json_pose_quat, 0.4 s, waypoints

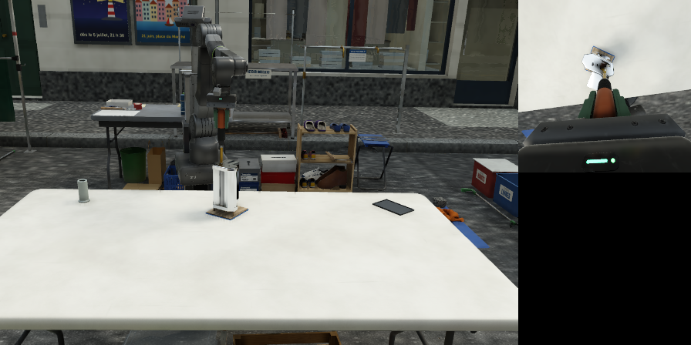R 508 7 1123, -2 -1 -100, -29 -96 1, 29. Base. Camera 2295 -313 1518, -92 25 -31, 25 97 2
{"arm": {"position": [0.508, 0.007, 1.123], "rotation": [0.004, 0.990, -0.144, -0.008], "gripper": 0.029}, "base": [0.000, 0.000, 0.000]}

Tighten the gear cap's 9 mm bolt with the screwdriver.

{"arm": {"position": [0.508, 0.006, 1.119], "rotation": [0.002, 0.989, -0.145, -0.007], "gripper": 0.000}}
